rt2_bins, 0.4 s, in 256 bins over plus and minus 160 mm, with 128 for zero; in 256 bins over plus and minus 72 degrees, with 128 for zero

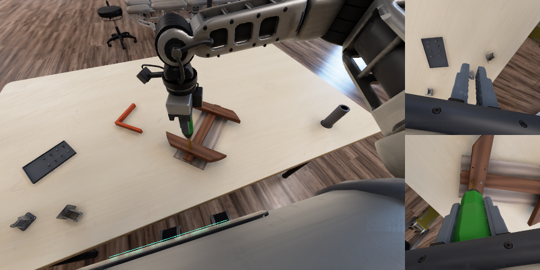R 371 -42 189, 0 0 -100, 95 -32 0, 33. L 390 300 353, 0 0 -100, -94 -35 0, 12. Base. Head -15 55. Camera 109 -19 503, 55 -15 -82, -26 -97 0

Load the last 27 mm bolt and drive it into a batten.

0 128 130 134 126 127 132 254 128 128 128 128 128 128 228 128 128 128 128 128
